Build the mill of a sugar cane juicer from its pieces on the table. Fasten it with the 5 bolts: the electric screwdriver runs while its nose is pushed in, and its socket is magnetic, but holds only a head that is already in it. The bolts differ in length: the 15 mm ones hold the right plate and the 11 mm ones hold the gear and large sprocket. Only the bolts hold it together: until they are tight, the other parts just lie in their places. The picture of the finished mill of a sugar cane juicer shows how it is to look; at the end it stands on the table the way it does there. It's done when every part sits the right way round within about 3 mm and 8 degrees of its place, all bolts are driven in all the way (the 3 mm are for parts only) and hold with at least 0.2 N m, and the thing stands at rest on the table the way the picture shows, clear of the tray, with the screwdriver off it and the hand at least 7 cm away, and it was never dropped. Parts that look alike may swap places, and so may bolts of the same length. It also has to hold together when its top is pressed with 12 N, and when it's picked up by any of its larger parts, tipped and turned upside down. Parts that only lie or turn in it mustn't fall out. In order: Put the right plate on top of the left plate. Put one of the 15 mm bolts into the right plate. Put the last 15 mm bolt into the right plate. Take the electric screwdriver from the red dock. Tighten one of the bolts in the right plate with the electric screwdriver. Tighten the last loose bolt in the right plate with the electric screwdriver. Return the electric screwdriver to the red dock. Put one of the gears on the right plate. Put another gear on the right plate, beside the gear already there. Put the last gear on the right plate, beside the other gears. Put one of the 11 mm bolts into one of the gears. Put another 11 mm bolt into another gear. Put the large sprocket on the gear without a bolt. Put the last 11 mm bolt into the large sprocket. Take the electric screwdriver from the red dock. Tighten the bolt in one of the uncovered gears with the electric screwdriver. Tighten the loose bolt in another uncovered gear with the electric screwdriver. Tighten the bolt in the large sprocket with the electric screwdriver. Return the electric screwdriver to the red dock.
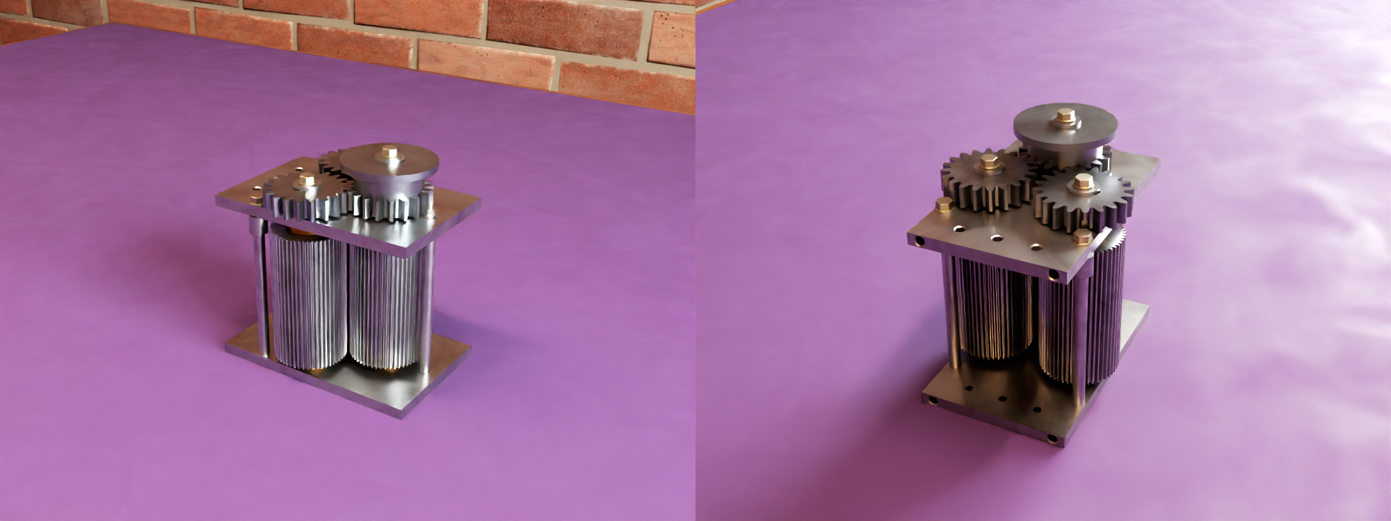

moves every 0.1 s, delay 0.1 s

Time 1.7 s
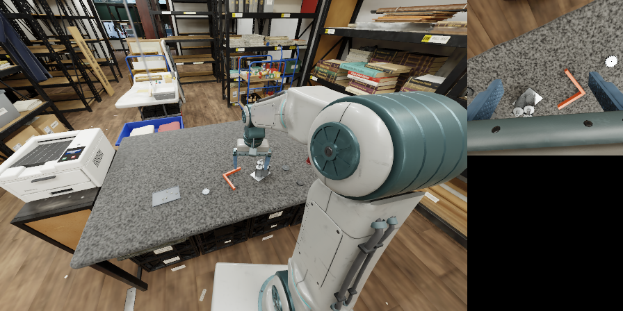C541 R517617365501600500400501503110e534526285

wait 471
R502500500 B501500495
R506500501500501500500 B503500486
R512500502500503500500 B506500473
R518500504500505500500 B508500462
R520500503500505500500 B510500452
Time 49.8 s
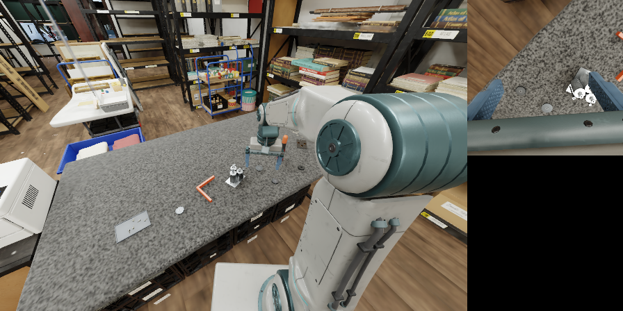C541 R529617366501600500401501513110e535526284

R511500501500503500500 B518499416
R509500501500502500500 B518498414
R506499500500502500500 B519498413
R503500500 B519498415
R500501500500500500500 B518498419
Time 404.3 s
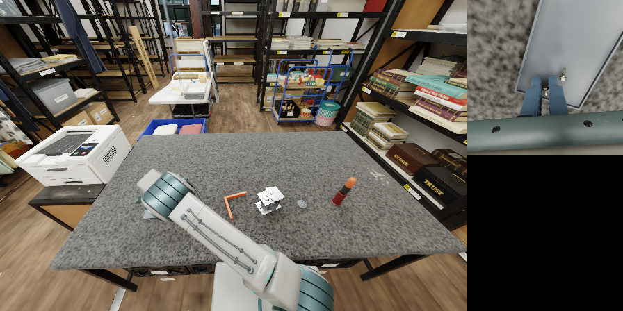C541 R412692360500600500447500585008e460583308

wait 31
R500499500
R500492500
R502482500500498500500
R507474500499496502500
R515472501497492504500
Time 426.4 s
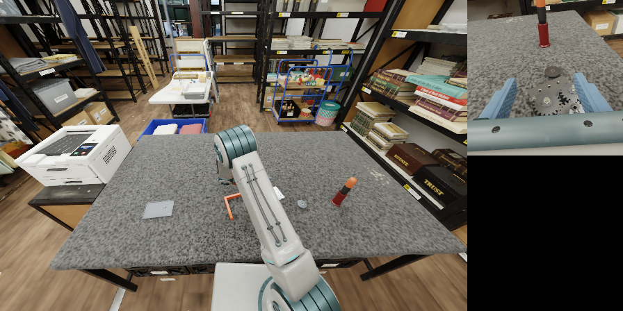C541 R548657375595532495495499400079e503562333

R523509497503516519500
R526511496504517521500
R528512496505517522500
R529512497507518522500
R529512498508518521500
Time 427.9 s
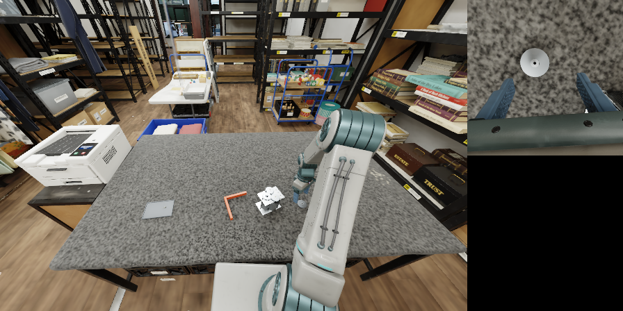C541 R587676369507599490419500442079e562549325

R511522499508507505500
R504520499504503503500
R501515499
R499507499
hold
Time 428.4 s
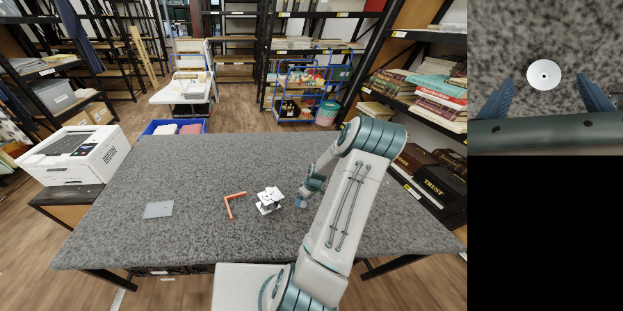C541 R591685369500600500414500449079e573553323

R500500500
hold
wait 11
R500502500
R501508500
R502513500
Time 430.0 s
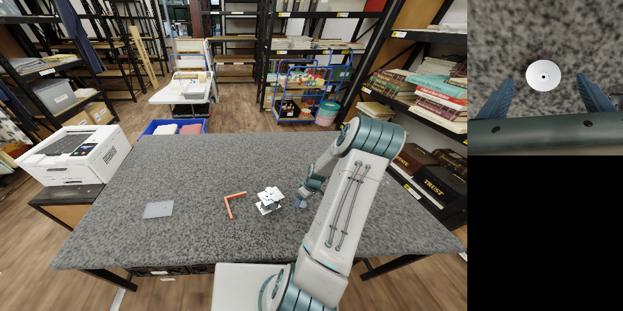C541 R591686369500600500414500449079e573553324

R502516500
R502514499500501499500
R501509499
hold
hold
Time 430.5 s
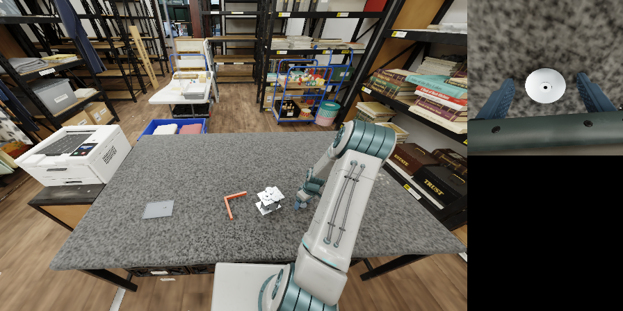C541 R592692369501600500414501450079e575558327

R500500500500500500460
R500500500500500500460
R500500500500500500460
R501500500500500500490
R500500500500500500490
R500500500500500500490
hold
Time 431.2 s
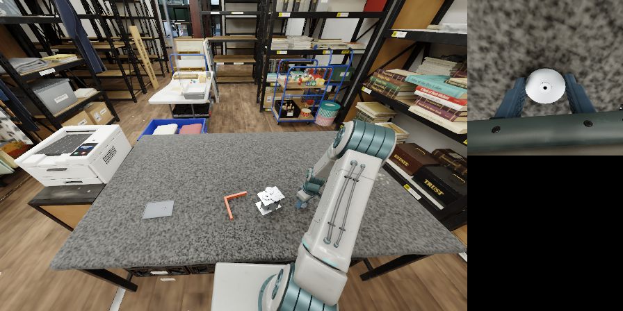C541 R592692369501600500414501450048e575558327

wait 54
R500497500
R499490499
R496482499
R490473500500499500500
R481469501
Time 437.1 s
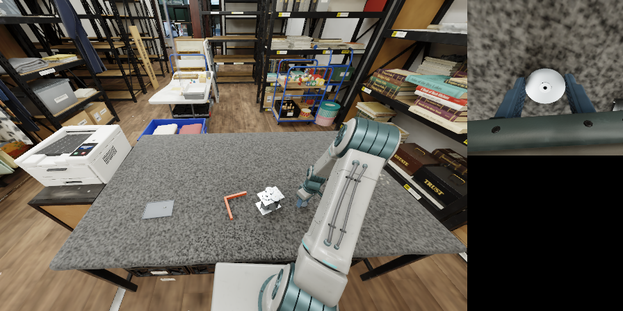C541 R591688368501600500414501450048e573555326

R471468501
R463470500500499500500
R459470498499498500500
R458471497
R457473496500499501500
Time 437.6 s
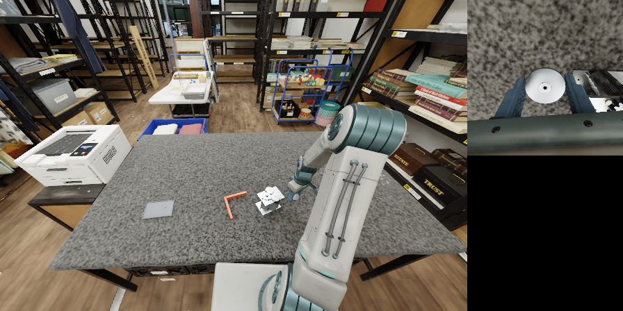C541 R574672368501600499415501448048e562544318

R456476496500498501500
R454478496
R455480496500498500500
R459482496
R465486495500499500500
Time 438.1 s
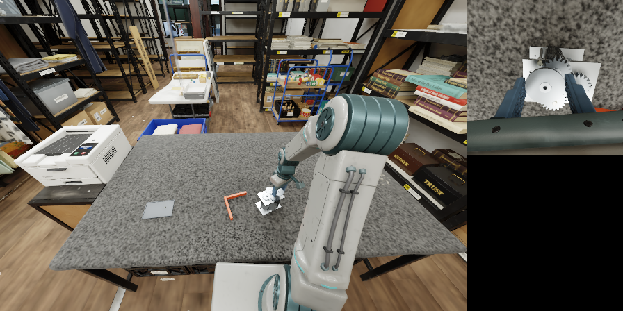C541 R552660366501600500416501445048e549536309

R473494497
R481501498
R489508499
R494510499500499500500
hold
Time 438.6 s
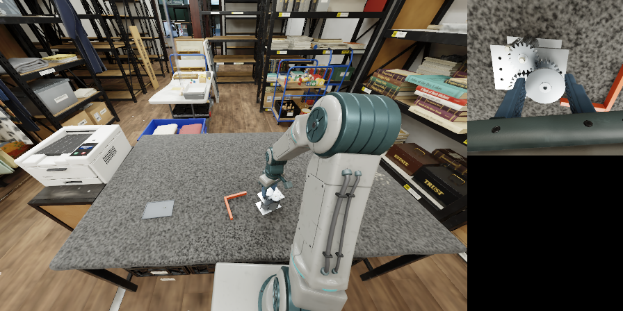C541 R541660365501600500417500445048e543534307

hold
hold
hold
R500500500
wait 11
R500500500
R501501501
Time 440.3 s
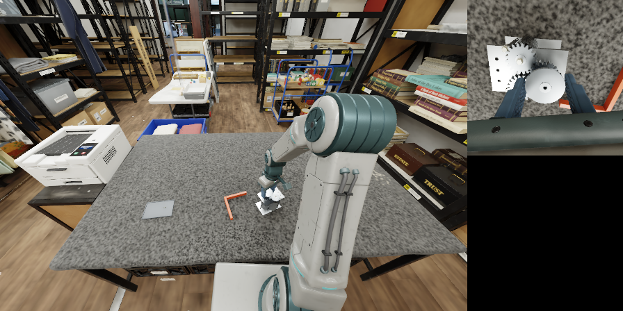C541 R540661365501600500417501444048e543535308

R501502501500501500500
R501502501
R500502501
R500502501
R500502500
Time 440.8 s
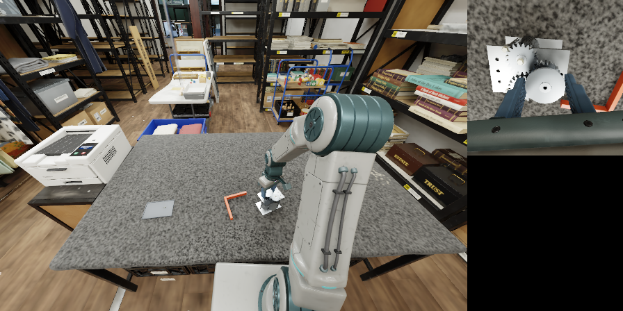C541 R541662365501600500417501445048e543535310

R500502500
R500502500
R500502500
R500502500
R500502500
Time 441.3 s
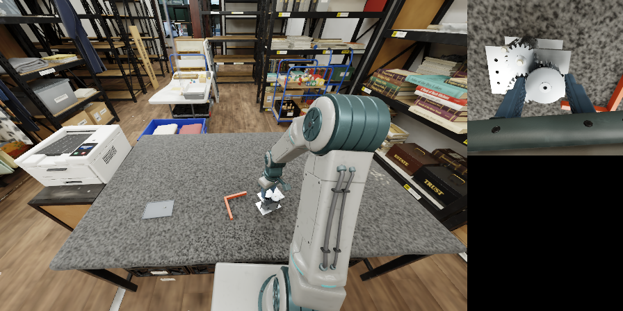C541 R541663365501600500417501445048e543536310

R500502500
R500502500
R500502500
R500502500
R500502500
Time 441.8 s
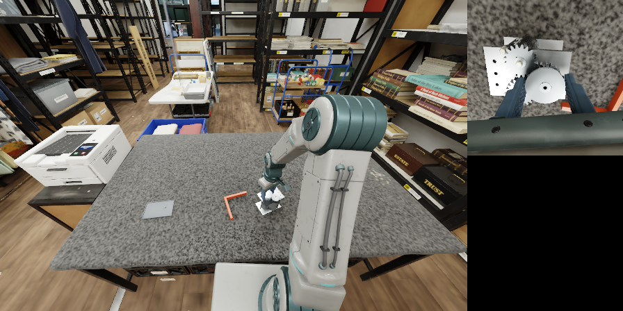C541 R541665365501600500417501445048e544536312

R500502500
R500502500
R500502500
R500502500
R500502500
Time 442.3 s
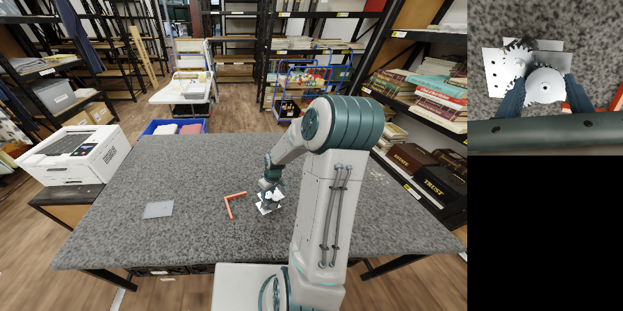C541 R541666365501600500417501445048e544537312

R500503500
hold
hold
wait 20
R500503500499500500514
R500502500499500500507
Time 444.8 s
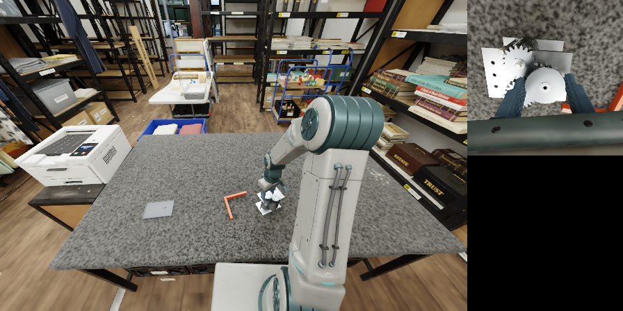C541 R541666366501600500417501445048e544537313

R500500500500500500500
hold
hold
hold
hold
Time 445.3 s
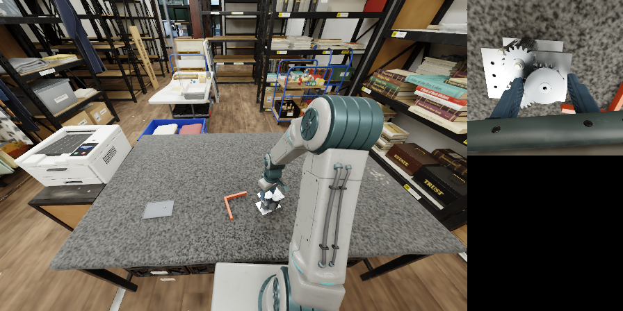C541 R541666365501600499417501445055e544537313

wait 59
R500499500
R500494500
R500486501500500500463
R496483501500499500500
R489485501500497500500
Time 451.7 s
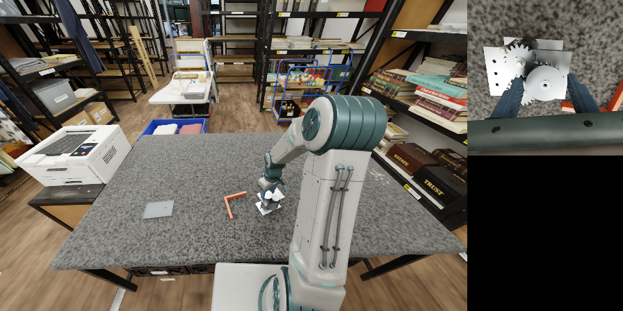C541 R541663365501600499417501445048e543536311

R478491501500494500500
R466497500500492501500
R458505500500489501500
R504500500500501500500
hold
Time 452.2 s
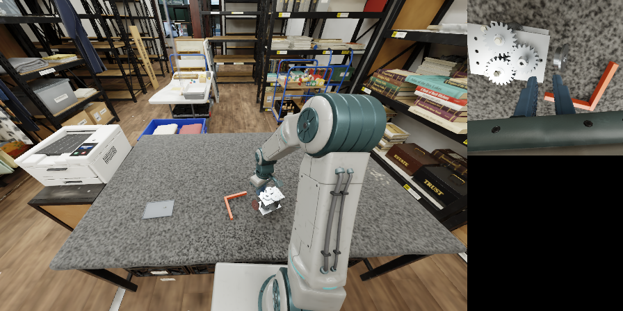C541 R529660366501600500423501436018e539535309

hold
R501500500
hold
hold
hold
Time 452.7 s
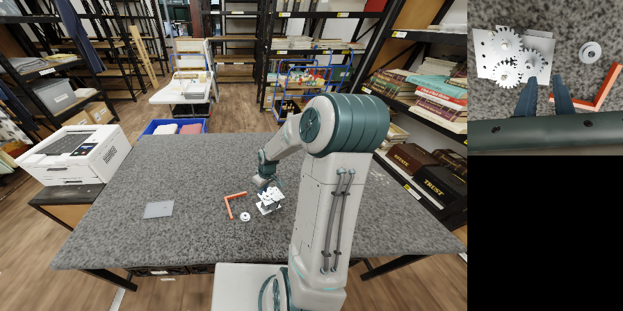C541 R534659366502600500420501440018e541534308

hold
hold
hold
hold
hold
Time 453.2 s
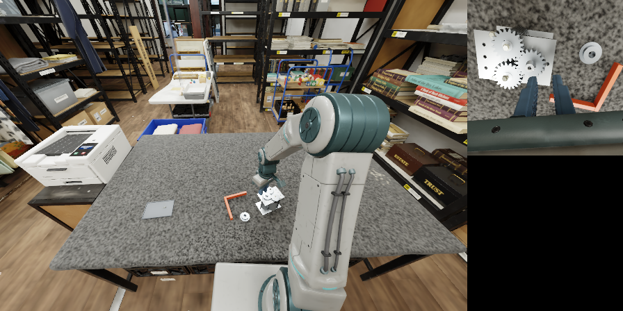C541 R534659366502600500420501440018e541534308

hold
hold
hold
R499500500
hold
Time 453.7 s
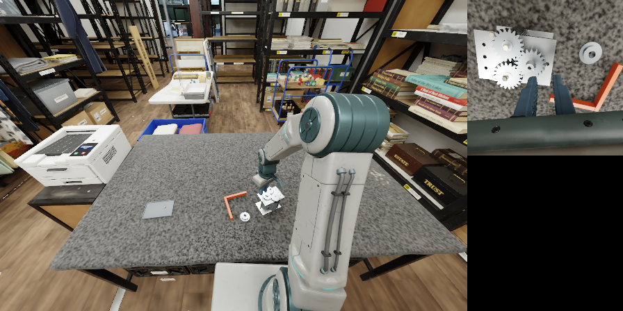C541 R534659366502600500420501440018e541534308

hold
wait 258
R500499500
R500494500499499499500
R498490500498498498540
R496493498495495496540
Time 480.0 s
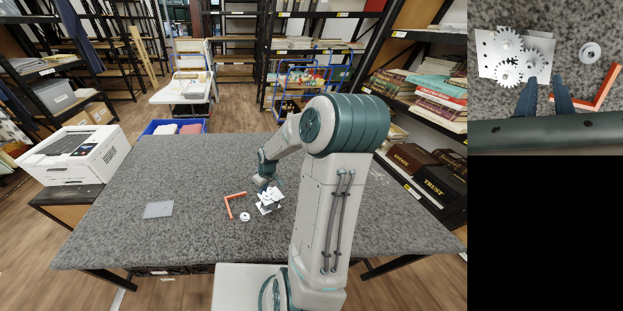C541 R534658366502600499421501439018e541534308

R494500495491491493540
R491508492488487490522
R489512490487485487500
R487514489486484484500
R486515489486483483500
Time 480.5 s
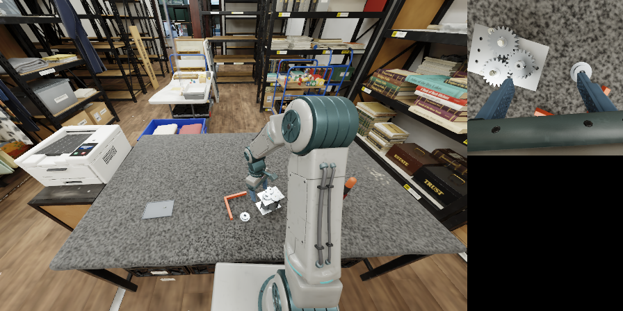C541 R530660362520596483434501425080e535537314

R486515490487483482500
R487515490488483481500
R487515490490483481500
R488515490491483480500
R488515489492483479500
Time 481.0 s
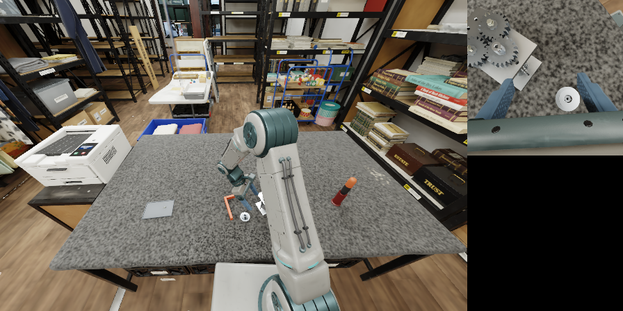C541 R523668357556579476460501408080e518549326

R487515490493483479500
R487517490495483480500
R488519490496485481500
R491523493498488485500
R494525496499492491500
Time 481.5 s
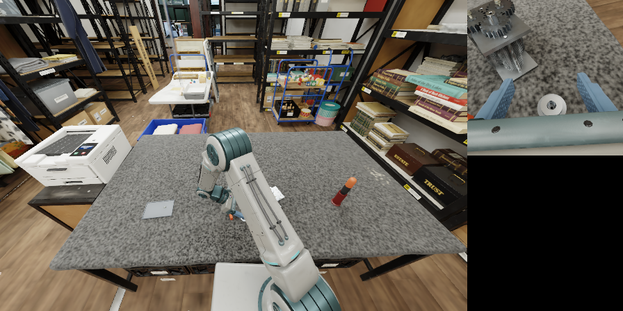C541 R516678353586550491489500401080e492568332

R499521498499496496500
R500514500
R501507501
R500503500
hold
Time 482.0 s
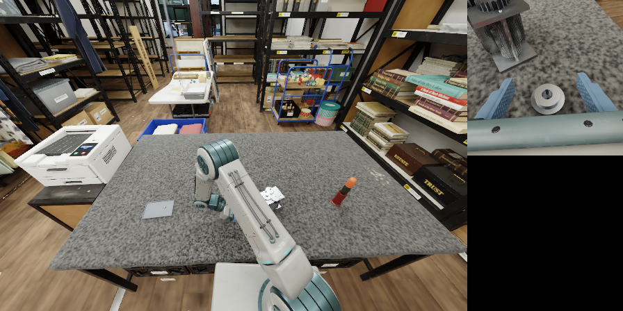C541 R515684352588546494493500400080e488575334

hold
hold
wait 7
R500503500
R500508500
R499513500
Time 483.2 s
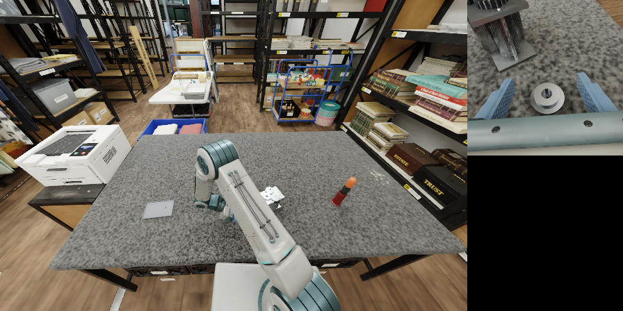C541 R515685352588547494493500400080e488575334

R499514500
R500511499
R501506499
R500503500501500500500
hold
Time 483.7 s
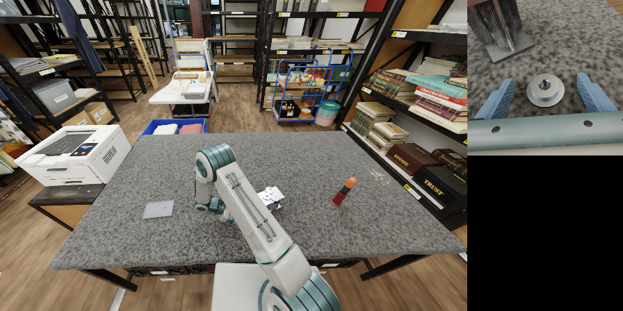C541 R515690352588547494493500400080e486580336

R500501500
R500501500
R500502500
R500502500
hold
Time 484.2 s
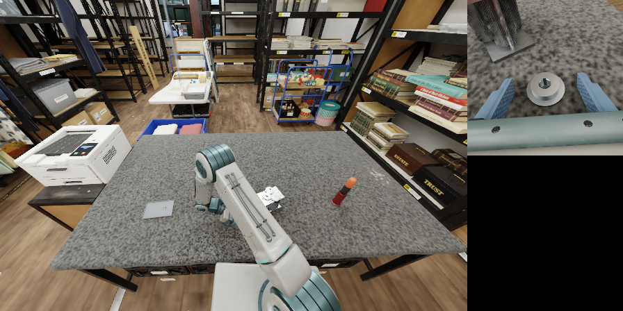C541 R515691352588546494493500400080e486581336

hold
R500501500
hold
R500501500500500500494
hold
R500501500500500501494
hold
R500501500500500501494
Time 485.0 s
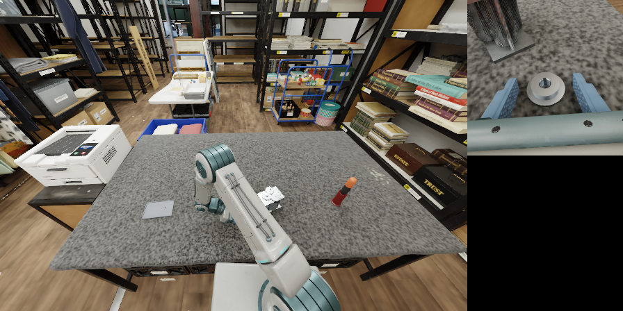C541 R515691352589546494493500400069e486581336

hold
R500501500500500500494
hold
R501501500500500500494
hold
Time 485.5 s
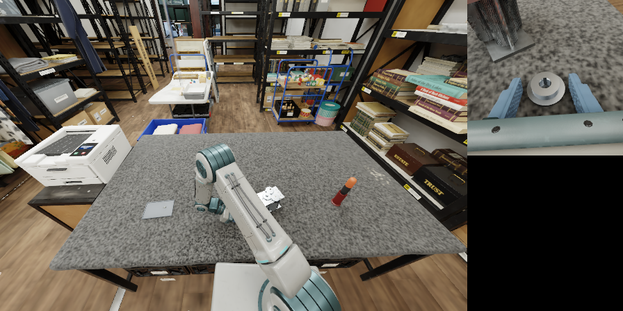C541 R515691352589546494493500400059e486581336

R501501500500500500494
hold
R501501500500500500494
hold
hold
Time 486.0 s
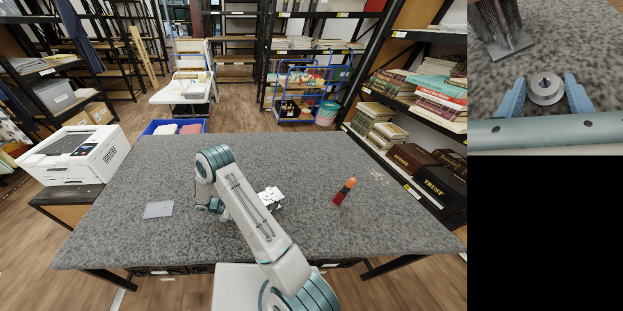C541 R515691352589546494493500400049e486581336

hold
hold
hold
hold
Re488499490
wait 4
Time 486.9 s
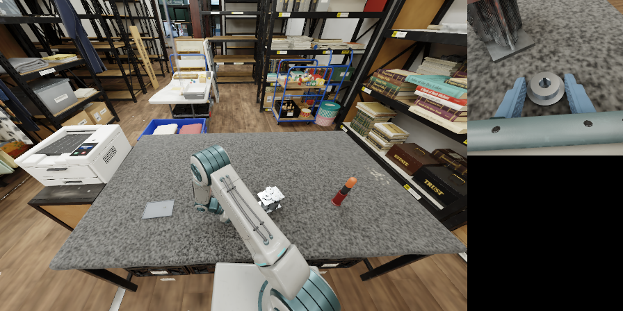C541 R515691352589546494493500400049e483581333

hold
hold
hold
hold
hold
hold
hold
R500501499
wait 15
R501501500
hold
hold
hold
hold
hold
hold
hold
hold
hold
hold
R501500500
R501493500500500501500
R500486502501500503500
R499481506501500508500
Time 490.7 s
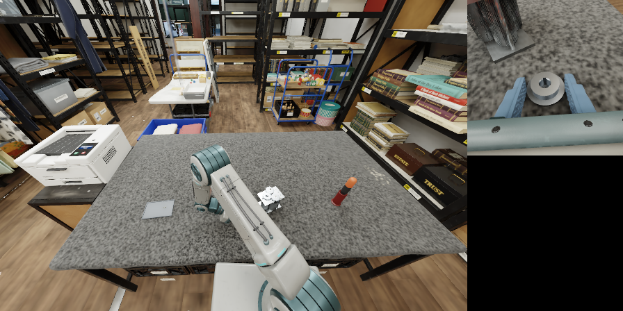C541 R515690352588546494493500400049e483580333

R497481512501499514500
R497484520501498520500
R497488526501498525500
R499491528501498528500
R499492528501498529500
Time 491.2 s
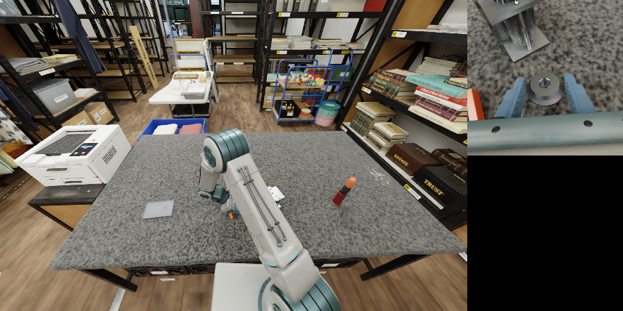C541 R514682360573569496495500400049e497563331

R497493526501498529500
R495494527501498529500
R495495527501498529500
R496497528501498529500
R496498527500498529500
